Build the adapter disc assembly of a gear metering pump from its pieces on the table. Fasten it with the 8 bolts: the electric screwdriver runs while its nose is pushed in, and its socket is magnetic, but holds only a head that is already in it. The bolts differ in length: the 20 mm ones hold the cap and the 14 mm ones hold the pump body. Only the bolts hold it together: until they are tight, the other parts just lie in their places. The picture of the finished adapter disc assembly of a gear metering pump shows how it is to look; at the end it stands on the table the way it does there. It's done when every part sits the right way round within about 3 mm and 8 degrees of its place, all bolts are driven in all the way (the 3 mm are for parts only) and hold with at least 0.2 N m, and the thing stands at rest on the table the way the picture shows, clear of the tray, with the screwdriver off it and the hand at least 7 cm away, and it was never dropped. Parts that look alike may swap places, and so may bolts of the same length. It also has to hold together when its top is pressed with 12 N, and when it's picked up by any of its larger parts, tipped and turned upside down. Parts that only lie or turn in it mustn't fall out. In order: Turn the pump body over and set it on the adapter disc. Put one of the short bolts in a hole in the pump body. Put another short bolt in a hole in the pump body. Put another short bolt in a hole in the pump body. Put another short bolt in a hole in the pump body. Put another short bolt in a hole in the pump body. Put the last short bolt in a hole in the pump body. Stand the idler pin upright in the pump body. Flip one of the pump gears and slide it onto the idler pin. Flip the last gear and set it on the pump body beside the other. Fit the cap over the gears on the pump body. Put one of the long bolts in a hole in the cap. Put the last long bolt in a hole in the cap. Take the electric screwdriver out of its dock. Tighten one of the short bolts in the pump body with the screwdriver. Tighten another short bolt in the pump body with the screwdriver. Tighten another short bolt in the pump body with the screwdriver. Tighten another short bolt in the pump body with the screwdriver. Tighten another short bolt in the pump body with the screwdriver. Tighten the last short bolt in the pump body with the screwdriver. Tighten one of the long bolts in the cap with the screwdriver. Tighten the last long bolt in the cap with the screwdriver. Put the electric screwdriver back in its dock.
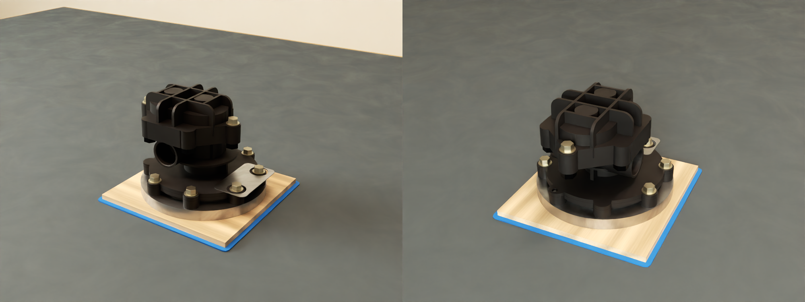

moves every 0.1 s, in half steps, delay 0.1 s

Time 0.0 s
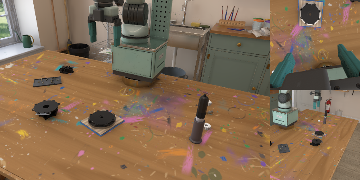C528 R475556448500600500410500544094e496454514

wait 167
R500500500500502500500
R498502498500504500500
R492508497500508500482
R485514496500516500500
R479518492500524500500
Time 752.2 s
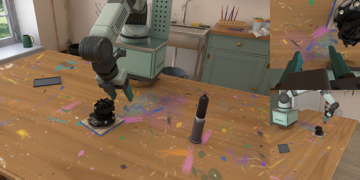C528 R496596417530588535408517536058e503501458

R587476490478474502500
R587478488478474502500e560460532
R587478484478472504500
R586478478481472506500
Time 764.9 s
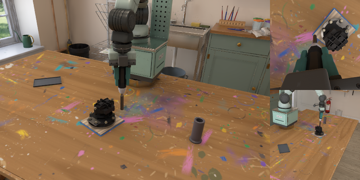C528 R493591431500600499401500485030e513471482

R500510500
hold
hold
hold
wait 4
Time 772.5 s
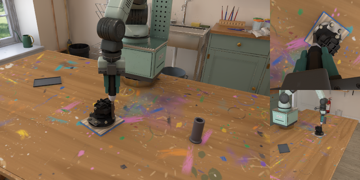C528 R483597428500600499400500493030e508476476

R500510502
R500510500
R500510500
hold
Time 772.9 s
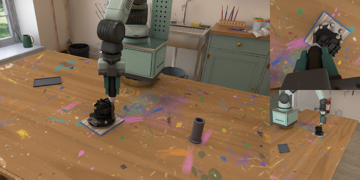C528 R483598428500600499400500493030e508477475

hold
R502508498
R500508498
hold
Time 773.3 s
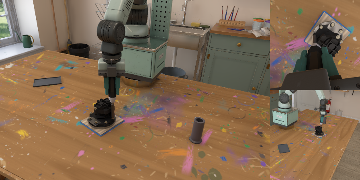C528 R483599428500600500400500492030e508477475

R500504500
R500506500
R500508498
hold
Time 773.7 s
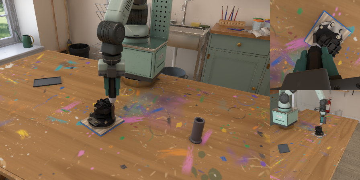C528 R483599428500600500400500492030e507478474

R500506498
R500508500
hold
hold
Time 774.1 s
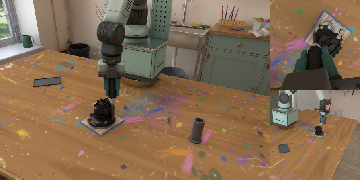C528 R483600428500600500400500492030e507478474

R500508498
hold
hold
R500508500
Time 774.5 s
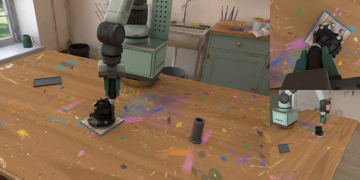C528 R483600428500600500400500492030e507478474

hold
R500508498
R500508498
hold
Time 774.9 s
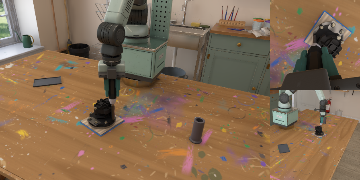C528 R483601428500600500400500492030e507478474

R500508500
hold
R500508498
R500508498
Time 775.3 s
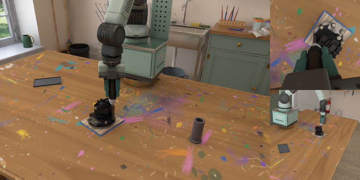C528 R483601428500600500400500492030e507479474

hold
R500508500
hold
hold
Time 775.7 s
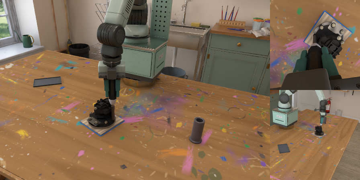C528 R483601428500600500400500492030e507479473

hold
hold
R500508498
hold
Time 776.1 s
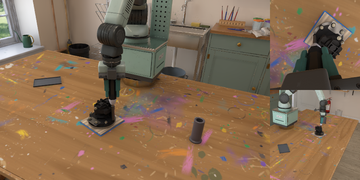C528 R483601428500600500400500492030e507479473

R500510500
hold
hold
hold
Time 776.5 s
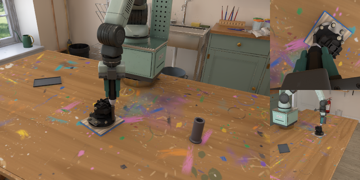C528 R483601428500600500400500492030e507479473

hold
hold
hold
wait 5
Re470500499
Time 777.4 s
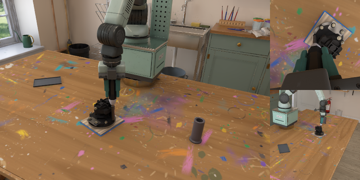C528 R483601428500600500400500492030e507479473

hold
hold
hold
hold
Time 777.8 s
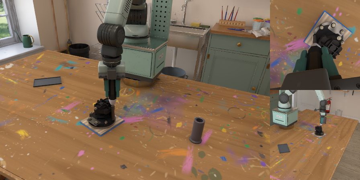C528 R483601428500600500400500493030e504478474

hold
hold
hold
hold
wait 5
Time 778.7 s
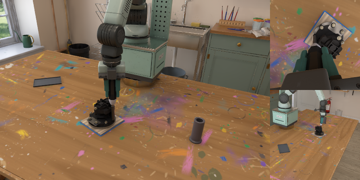C528 R483601428500600500400500493030e504478474

hold
hold
hold
hold
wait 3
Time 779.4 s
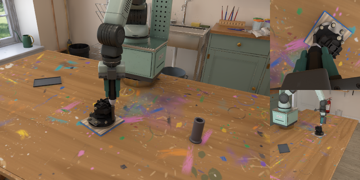C528 R483601428500600500400500493030e504478474

hold
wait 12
R500508500
R500504500
R498496498
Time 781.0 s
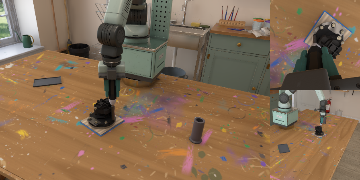C528 R483601428500600500400500493030e504478474

R498484496
R491480491498502500500
R484476480
R479484474498504502500
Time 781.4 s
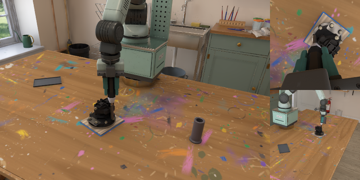C528 R482598427500600499400500493030e503477475

R477494472498506502500
R479498476
R486498483500502500500
R493498491500502500500
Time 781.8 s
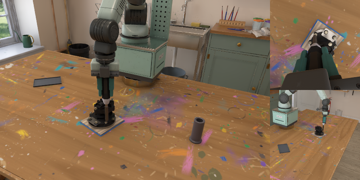C528 R478597422499600499400499496030e502479474

hold
hold
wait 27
R500500502
R500500504
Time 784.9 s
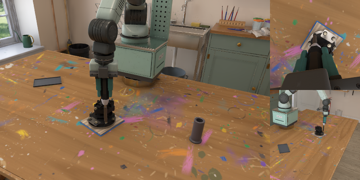C528 R477597421499600498400499497030e502479473

R500502504
R500506502
R500510500
R500510500
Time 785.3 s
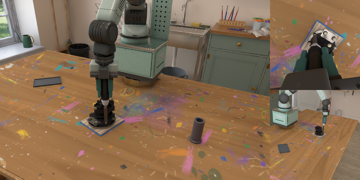C528 R477598421499600498400499497030e501479473

R500510500
R500508500500500500500
hold
R500508502
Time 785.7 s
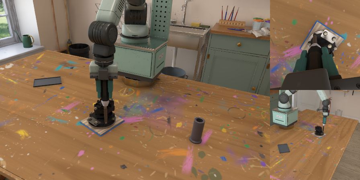C528 R477599421500600499400500497030e501480472

hold
R500508500
hold
R500508500
